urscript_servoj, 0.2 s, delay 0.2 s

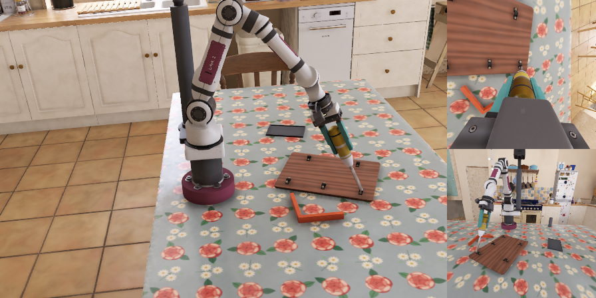R joints 10 15 124 -9 19 -77, 409 -78 161, 42 -10 -90, 83 -37 42, 36. Camera 45 -1306 819, 1 89 -46, 100 -4 -7
servoj([0.1744, 0.2615, 2.1624, -0.1651, 0.3251, -1.3496])
rq_move(140)

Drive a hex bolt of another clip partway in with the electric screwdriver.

servoj([0.1885, 0.3281, 1.9575, -0.1511, 0.6284, -1.5214])
rq_move(171)
